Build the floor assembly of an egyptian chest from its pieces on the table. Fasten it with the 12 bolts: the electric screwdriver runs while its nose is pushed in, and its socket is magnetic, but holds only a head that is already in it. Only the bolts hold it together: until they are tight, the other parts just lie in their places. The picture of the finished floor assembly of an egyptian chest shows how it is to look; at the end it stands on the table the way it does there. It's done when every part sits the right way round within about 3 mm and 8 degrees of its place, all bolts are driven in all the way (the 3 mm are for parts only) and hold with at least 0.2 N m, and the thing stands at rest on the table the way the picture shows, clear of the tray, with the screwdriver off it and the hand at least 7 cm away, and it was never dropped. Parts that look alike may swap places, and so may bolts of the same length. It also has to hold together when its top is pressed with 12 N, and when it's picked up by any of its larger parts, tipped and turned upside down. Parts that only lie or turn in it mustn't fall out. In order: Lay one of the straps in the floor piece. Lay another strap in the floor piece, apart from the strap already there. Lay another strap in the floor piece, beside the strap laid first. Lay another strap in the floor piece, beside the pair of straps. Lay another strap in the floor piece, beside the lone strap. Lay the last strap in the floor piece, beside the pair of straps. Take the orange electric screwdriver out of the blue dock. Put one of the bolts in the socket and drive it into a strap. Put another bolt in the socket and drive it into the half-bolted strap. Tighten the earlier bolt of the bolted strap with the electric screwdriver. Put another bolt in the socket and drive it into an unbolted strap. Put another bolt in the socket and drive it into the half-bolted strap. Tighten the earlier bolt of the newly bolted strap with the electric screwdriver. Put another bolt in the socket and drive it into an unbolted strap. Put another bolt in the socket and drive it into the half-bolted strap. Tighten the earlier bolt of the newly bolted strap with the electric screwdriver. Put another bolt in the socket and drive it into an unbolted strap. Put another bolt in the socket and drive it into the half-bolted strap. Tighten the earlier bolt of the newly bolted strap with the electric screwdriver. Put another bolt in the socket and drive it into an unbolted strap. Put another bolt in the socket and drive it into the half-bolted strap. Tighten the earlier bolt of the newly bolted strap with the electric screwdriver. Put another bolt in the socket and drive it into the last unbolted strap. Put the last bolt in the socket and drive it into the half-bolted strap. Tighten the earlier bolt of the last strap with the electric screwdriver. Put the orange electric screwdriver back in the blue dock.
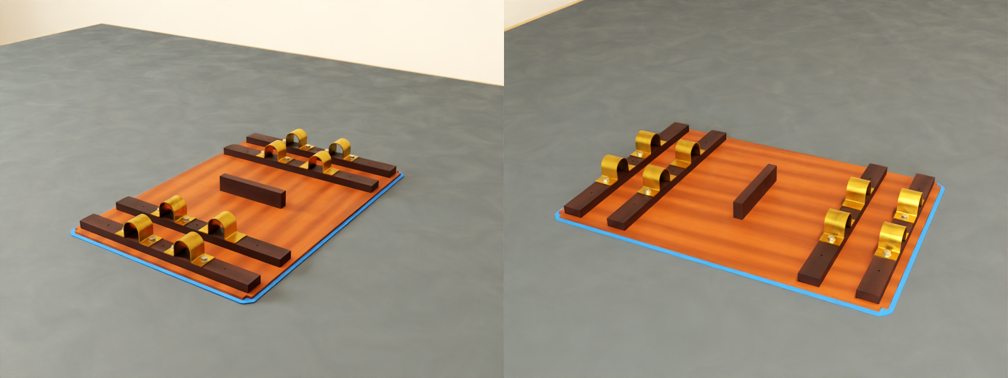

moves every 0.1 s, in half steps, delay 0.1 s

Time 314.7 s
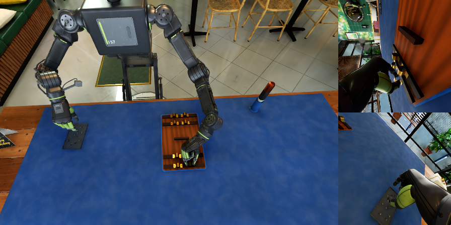C557 R385673346500600500520500402023t516520624i515574626m507543574r490540566l479539559e332660418 L519699305501567426600501503006t515468624i516438626m507456566r490458558l479459553e535661412

L501502501
L501502501
hold
L500498503
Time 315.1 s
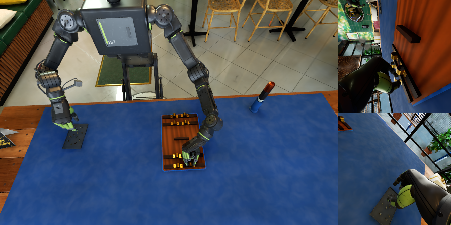C557 R385673346500600500520500402023t516520624i515574626m507543574r490540566l479539559e332660418 L520700305501567425600501503006t515468624i516438626m507456566r490458558l479459553e534661412

hold
Li501507498
hold
hold
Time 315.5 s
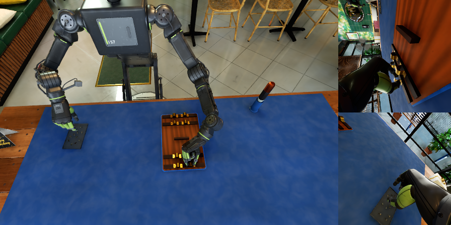C557 R385673346500600500520500402023t516520624i515574626m507543574r490540566l479539559e332660418 L520700305501567425600501503006t515468624i516438626m507456566r490458558l479459553e534662412

Lt501494499
hold
Lt500496499i500504499
Lt500499500i500501500
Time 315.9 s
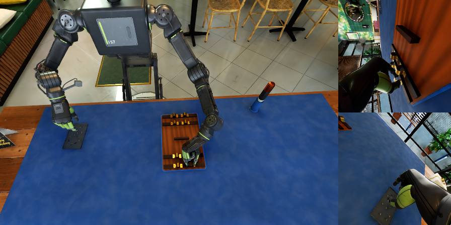C557 R385673346500600500520500402023t516520624i515574626m507543574r490540566l479539559e332660418 L520700305501567425600501503006t515469624i516439626m507456566r490458558l479459553e534662412

Lt500501500i500498500
Lt500504500i500496500
Lt500507500i500492500m500500501r500500501l500500501
Lt500510500i500490500m500500504r500501504l500500503
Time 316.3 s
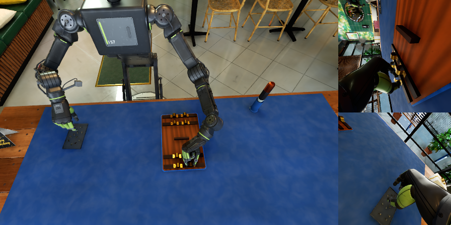C557 R385673346500600500520500402023t516520624i515574626m507543574r490540566l479539559e332660418 L520700305501567425600501503009t515470624i515436626m507456566r490458558l479459553e534662412

Lt500507500m499500505r500501504
Lm499500506r500501504l500500503
Lr500500504
Lr500500502l500500502
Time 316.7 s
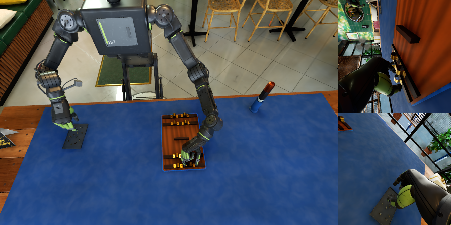C557 R385673346500600500520500402023t516520624i515574626m507543574r490540566l479539559e332660418 L520700305501567425600501503023t515479624i515426626m506457572r490460563l478459556e534662412

Lm500500502r500500502l500502503
L499496501
L499494501
L499492501
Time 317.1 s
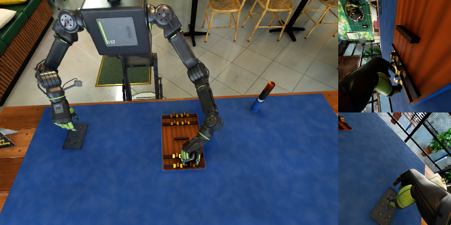C557 R385673346500600500520500402023t516520624i515574626m507543574r490540566l479539559e332660418 L519700305501567425600501503023t515480624i516426626m506457574r490460566l478461559e534662412

L500488503
L500480508
L500474514
L500476514
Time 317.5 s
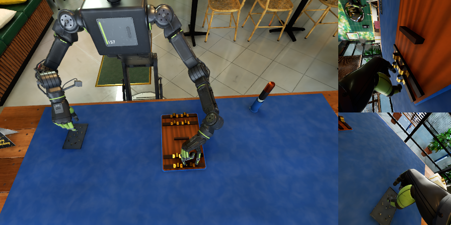C557 R385674346500600500520500402023t516520624i515574626m507543574r490540566l479539559e332660418 L519697305501567425600501503023t515480624i516426626m506457574r490460566l478461560e535661413

L500482511
hold
L500494503
hold
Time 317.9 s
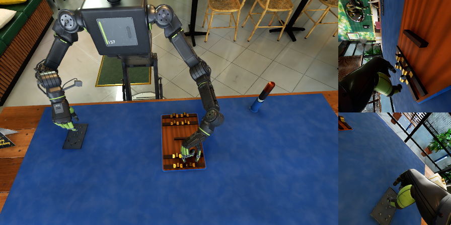C557 R385674346500600500520500402023t516520624i515574626m507543574r490540566l479539559e332660418 L520694307501567425600501503023t515480624i516426626m506457574r490460566l478461560e537661415

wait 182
L500494503503498500500t500504500i499496500
L503490509506492500500
L508482514510482504500t500508500i500493500
L511476523517470506500
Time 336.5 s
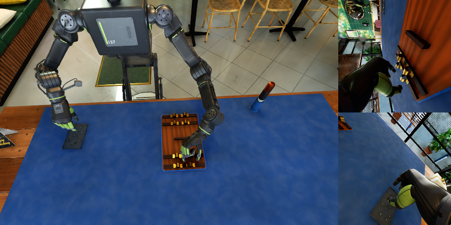C557 R385674346500600500520500402023t516520624i515574626m507543574r490540566l479539559e332660418 L521692309505570429600502509030t515484624i515422626m506457574r490460566l478461560e539661417

L516466529524460508500t500508500i500493500
L522458534528452509500
L529454542529450513500t500507500i500493500
L536450549528448518500
